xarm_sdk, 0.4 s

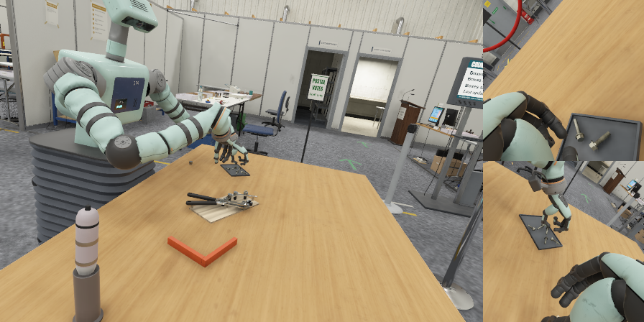R 501 -21 141, -18 8 -98, 40 92 0, 20, tips 12 23 105, 20 56 105, 5 56 105. L 522 263 38, 0 0 -100, -100 -3 0, 5, tips 15 -27 90, 15 -52 91, 6 -37 62. Base. Camera 739 -945 449, -16 94 -30, 97 21 14
right.set_servo_cartesian([501.0, -21.3, 140.9, -179.9, -11.1, 156.2])
right.set_gripper_position(213)
right.move_thumb(12.5, 22.9, 104.7)
right.move_index(19.7, 55.8, 105.4)
right.move_middle(5.2, 55.8, 105.3)
left.set_servo_cartesian([521.5, 263.4, 38.3, 180.0, 0.0, -88.1])
left.set_gripper_position(53)
left.move_thumb(14.9, -26.9, 90.3)
left.move_index(15.4, -52.1, 91.5)
left.move_middle(5.6, -36.9, 62.2)
base.move(0.0, 0.0, 0.0)

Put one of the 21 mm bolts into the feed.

right.set_servo_cartesian([488.1, -8.0, 153.1, -179.6, -13.7, 172.9])
right.set_gripper_position(217)
right.move_thumb(13.1, 22.9, 104.8)
right.move_index(19.7, 55.9, 105.9)
right.move_middle(5.2, 55.9, 105.6)
left.set_servo_cartesian([521.5, 263.5, 38.3, 180.0, -0.1, -88.1])
left.set_gripper_position(55)
left.move_thumb(15.0, -26.7, 90.3)
left.move_index(15.4, -52.2, 91.4)
left.move_middle(5.6, -36.9, 62.3)
base.move(0.0, 0.2, 0.0)
